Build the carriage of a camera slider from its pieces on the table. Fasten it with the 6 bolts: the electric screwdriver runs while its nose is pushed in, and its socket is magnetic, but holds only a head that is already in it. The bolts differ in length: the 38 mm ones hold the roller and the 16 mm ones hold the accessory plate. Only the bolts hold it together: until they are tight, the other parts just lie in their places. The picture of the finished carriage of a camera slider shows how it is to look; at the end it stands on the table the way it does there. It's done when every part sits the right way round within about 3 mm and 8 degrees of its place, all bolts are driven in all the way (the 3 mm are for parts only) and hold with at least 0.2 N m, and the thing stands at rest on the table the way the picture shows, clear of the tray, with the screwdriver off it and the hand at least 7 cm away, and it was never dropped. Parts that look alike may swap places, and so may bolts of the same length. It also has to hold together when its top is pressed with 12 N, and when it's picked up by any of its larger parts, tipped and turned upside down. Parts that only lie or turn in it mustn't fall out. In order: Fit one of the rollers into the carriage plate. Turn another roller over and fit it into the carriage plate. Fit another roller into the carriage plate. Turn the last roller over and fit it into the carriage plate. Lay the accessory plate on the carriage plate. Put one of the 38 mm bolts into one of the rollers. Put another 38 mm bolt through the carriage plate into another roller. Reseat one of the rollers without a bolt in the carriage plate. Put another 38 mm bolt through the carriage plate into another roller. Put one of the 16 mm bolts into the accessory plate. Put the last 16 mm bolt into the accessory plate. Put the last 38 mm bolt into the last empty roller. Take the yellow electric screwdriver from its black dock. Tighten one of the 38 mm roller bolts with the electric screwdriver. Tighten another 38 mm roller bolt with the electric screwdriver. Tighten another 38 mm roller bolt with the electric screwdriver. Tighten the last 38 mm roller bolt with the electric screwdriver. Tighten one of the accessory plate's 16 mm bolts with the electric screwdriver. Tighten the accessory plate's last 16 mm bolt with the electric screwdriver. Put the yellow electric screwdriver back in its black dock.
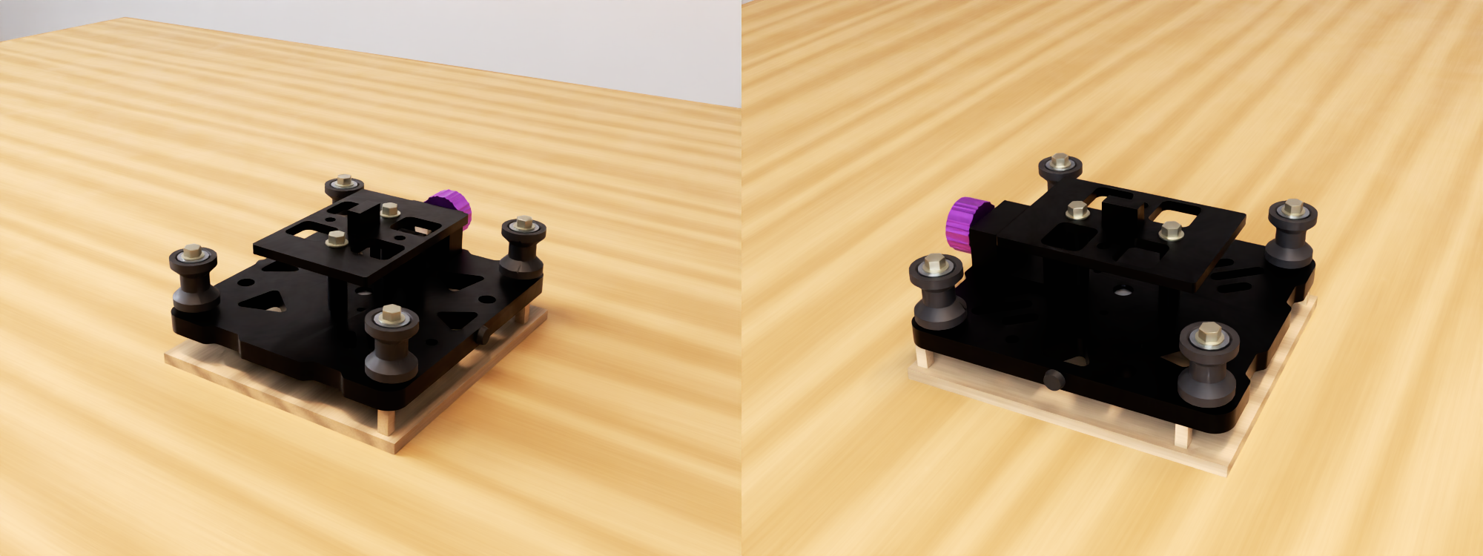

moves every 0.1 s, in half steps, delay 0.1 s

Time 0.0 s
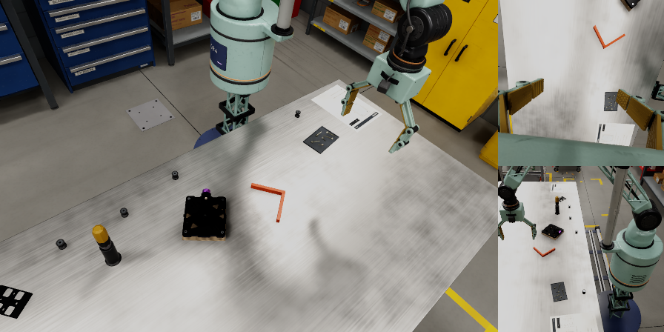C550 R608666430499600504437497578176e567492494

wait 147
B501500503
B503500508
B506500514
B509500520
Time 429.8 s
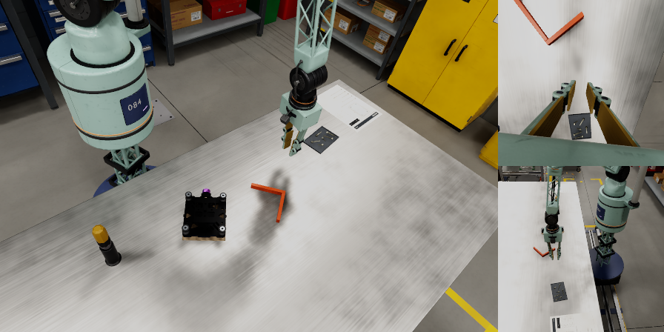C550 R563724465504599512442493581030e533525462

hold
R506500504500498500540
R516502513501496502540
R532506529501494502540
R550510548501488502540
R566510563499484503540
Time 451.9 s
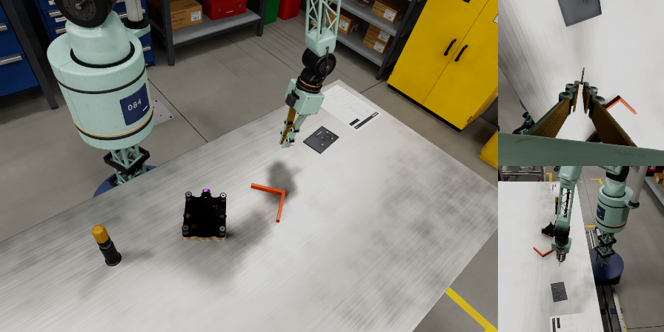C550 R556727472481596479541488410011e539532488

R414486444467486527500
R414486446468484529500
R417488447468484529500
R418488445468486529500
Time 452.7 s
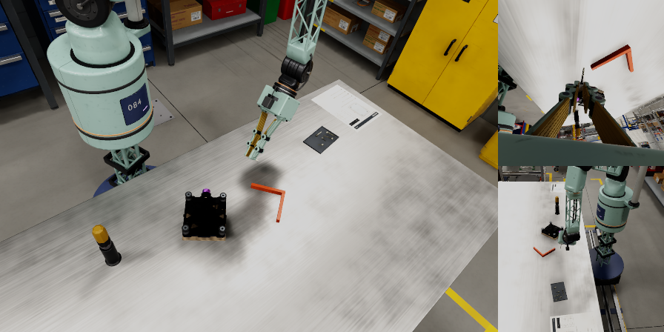C550 R523721449460571442564476427011e545543496

R429490445472486534500
R424490443472486534500
R424490443474488533500
R422488443476490532500
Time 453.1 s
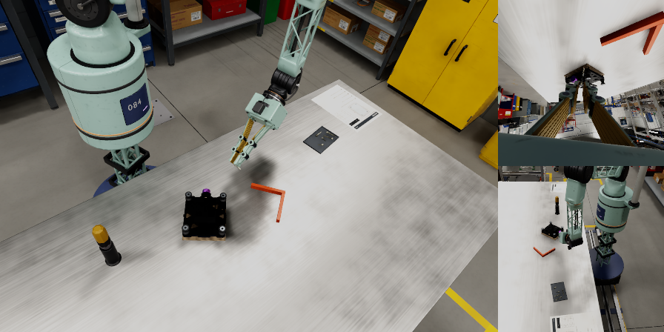C550 R509719439453550428575480437011e550557498

R420490444476492534500
R419490442477492536500
R420490440480496537500
R420492440481498535500
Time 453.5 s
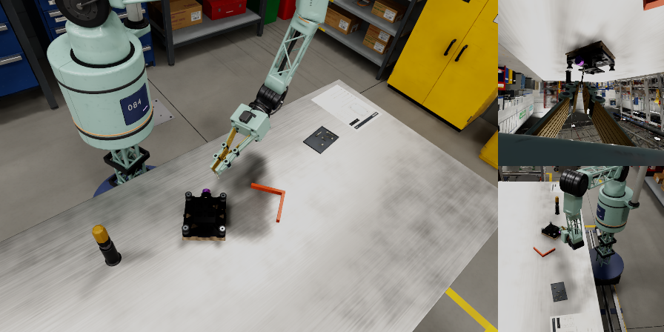C550 R494716427448528419582489444011e556575494

R421498442486502531500
R432508455489502523500
R459522475494502513500
R483526494
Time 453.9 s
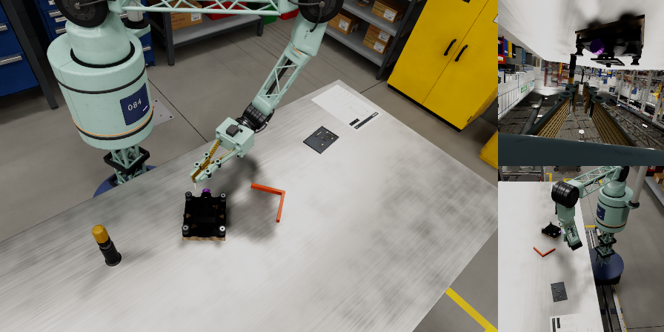C550 R478716416444509418582501443011e558594482

R497518503
hold
R500500500
hold
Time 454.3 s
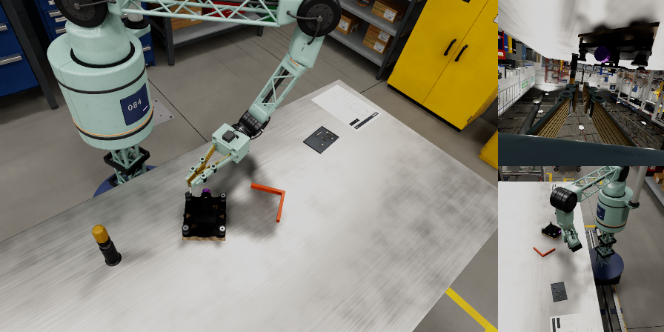C550 R476720415443506418582502443011e559600481

hold
hold
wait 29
R500502500
R496506501
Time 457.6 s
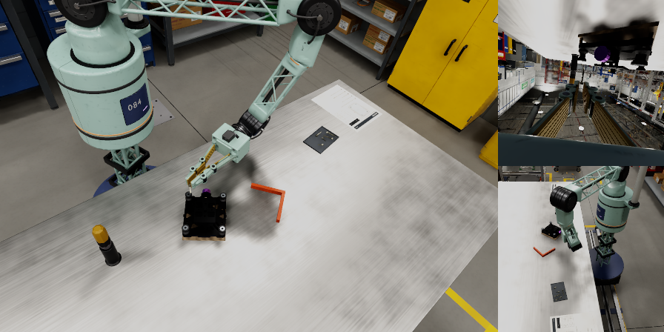C550 R476720415443507418582502443011e559600481

R494510502
R494510502
R496508501
R496508501
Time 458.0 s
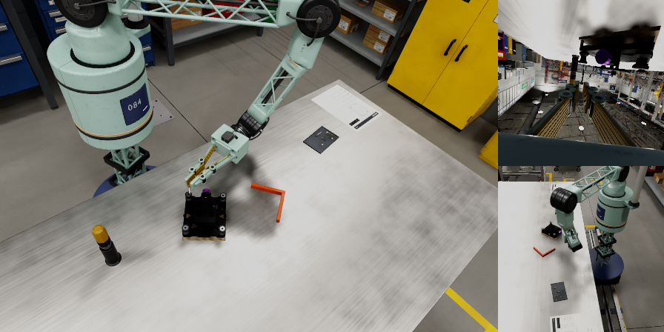C550 R475721415443507418582502443011e559602481

R494508502
R496510501
R498508501
hold
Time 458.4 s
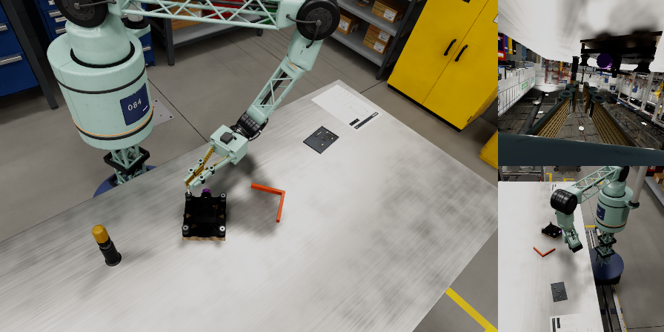C550 R474723416443507418582502443011e559604482

R500502500
hold
R499502498
hold
hold
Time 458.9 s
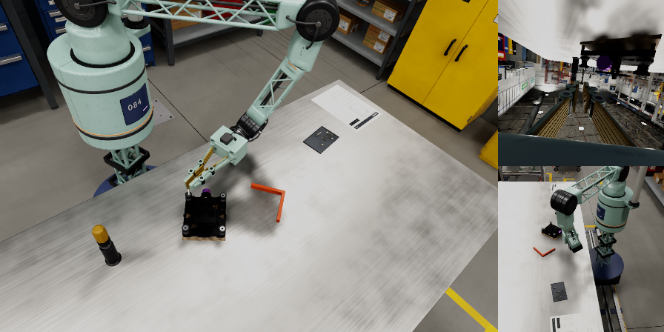C550 R474724416443507418582502443011e559605482

R500502500
hold
hold
R501502502
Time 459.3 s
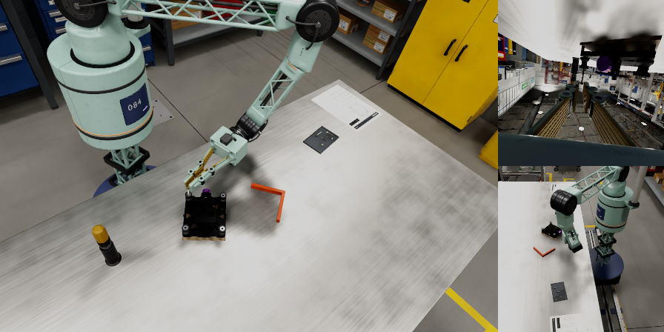C550 R474724416443507418582502443011e559605481

hold
hold
R500502500
R499504498
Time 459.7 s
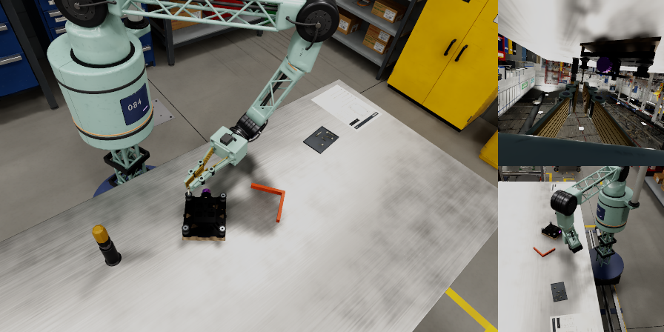C550 R474724416443507418582502443011e559605482

R499506498
R499508498
R502510499
R502512499
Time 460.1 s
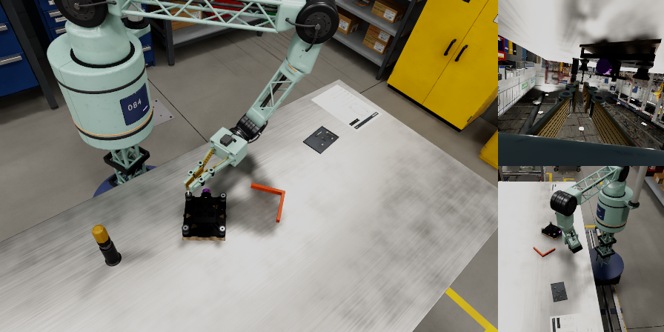C550 R474726416443507418582502443011e559606481

R502512499
R499512498
R499512498
R498512501
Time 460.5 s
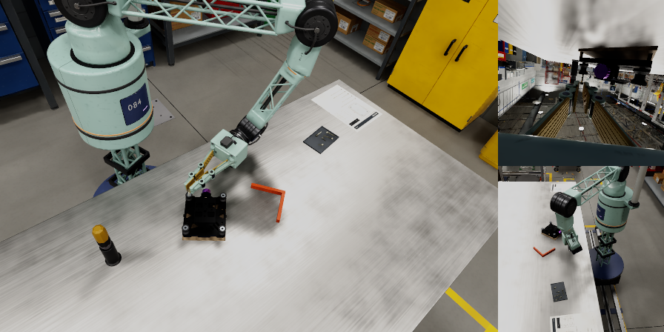C550 R475728415443507418582502443011e559609481

R499508503
R501506502
R500504500
hold
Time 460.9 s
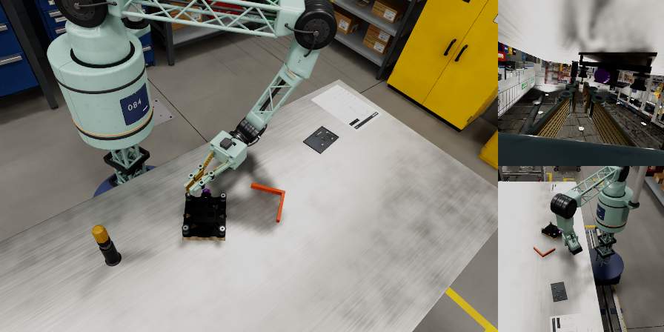C550 R474730416443507418582502443011e559611481

R500502500
hold
hold
hold
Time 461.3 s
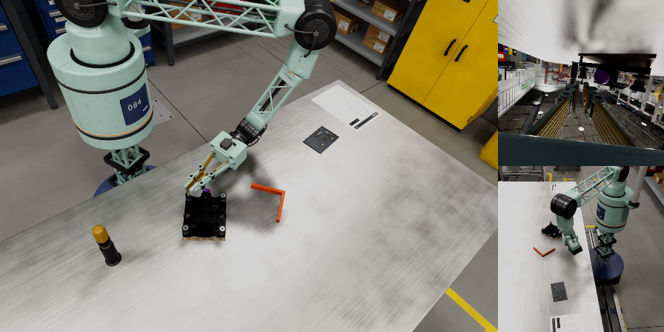C550 R474730416443507418582502443011e559611481

R500502500
hold
R500502500
R500502500
R500504500
